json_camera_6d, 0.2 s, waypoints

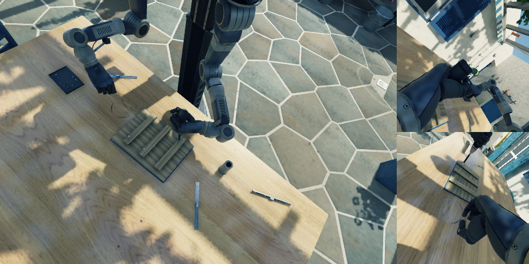R -406 -192 925, -17 42 89, 68 70 -20, 2, tips 17 35 106, 18 59 108, 7 44 74, -10 40 66, -21 39 59. L -104 -87 788, -68 -72 13, 66 -53 53, 0, tips 36 -63 103, 20 -36 70, 5 -34 70, -9 -30 66, -21 -29 64. Base. Camera 907, 17 -42 -89
{"right": {"position": [-0.406, -0.192, 0.925], "rotation": [0.709, -0.575, 0.409, 0.683, 0.703, -0.196], "gripper": 0.002, "thumb": [0.017, 0.035, 0.106], "index": [0.018, 0.059, 0.108], "middle": [0.007, 0.044, 0.074], "ring": [-0.010, 0.040, 0.066], "little": [-0.021, 0.039, 0.059]}, "left": {"position": [-0.104, -0.087, 0.788], "rotation": [0.312, -0.446, -0.839, 0.659, -0.534, 0.529], "gripper": 0.000, "thumb": [0.036, -0.063, 0.103], "index": [0.020, -0.036, 0.070], "middle": [0.005, -0.034, 0.070], "ring": [-0.009, -0.030, 0.066], "little": [-0.021, -0.029, 0.064]}, "base": [0.000, 0.000, 0.000]}

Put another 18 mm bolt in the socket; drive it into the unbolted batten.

{"right": {"position": [-0.406, -0.193, 0.926], "rotation": [0.709, -0.575, 0.409, 0.684, 0.703, -0.197], "gripper": 0.000, "thumb": [0.017, 0.035, 0.106], "index": [0.019, 0.059, 0.108], "middle": [0.007, 0.044, 0.074], "ring": [-0.010, 0.040, 0.066], "little": [-0.021, 0.039, 0.059]}, "left": {"position": [-0.103, -0.089, 0.787], "rotation": [0.306, -0.452, -0.838, 0.661, -0.532, 0.529], "gripper": 0.000, "thumb": [0.035, -0.065, 0.102], "index": [0.021, -0.045, 0.056], "middle": [0.006, -0.044, 0.059], "ring": [-0.011, -0.041, 0.055], "little": [-0.022, -0.041, 0.046]}, "base": [0.000, 0.000, 0.000]}
